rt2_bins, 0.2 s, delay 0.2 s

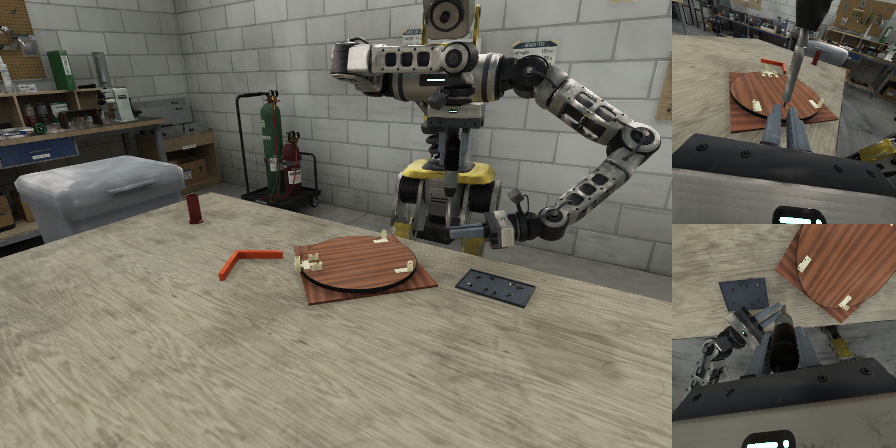R 395 117 275, 0 0 -100, 0 -100 0, 31. L 389 135 100, 31 -94 -15, -95 -31 0, 9. Base. Camera 1280 328 481, -80 -47 -37, -49 87 -4

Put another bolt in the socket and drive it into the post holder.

0 144 102 122 121 122 128 207 126 137 127 147 112 122 233 128 128 128
